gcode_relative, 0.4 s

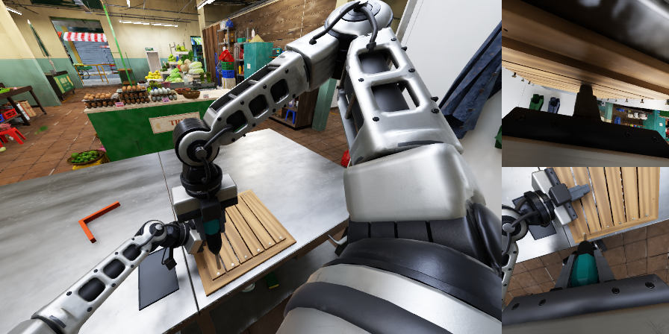R 327 -182 975, 0 0 -100, -36 -93 0, 32. L 436 -252 799, -10 -80 -60, 99 -12 0, 0. Base. Head -47 33. Camera 101 -65 1292, 57 -61 -54, -73 -68 0

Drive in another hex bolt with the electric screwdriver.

T1 G91 G1 X-3.1 Y-10.3 Z6.6 A0.0 B-0.1 C-9.4 S0.3
T2 G91 G1 X0.0 Y0.0 Z0.0 A0.0 B0.0 C0.0 S0.3
